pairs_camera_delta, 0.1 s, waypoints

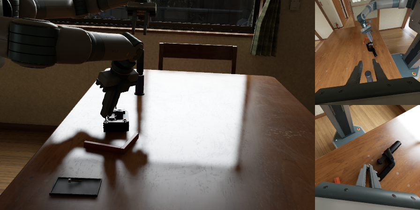R -171 25 1238, -33 75 57, 70 -20 68, 11. L -80 -320 1605, -6 81 -58, -100 -5 3, 38. Base. Camera 490, 4 -95 -31

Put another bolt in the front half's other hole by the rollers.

R: position x=+0 y=+4 z=+1 rotation rx=+0.6 ry=-0.1 rz=+0.3 grip=-11 | L: position x=+0 y=+0 z=+0 rotation rx=-0.2 ry=+0.2 rz=+0.1 | base forward=+0 left=+0 turn_left=+0.0
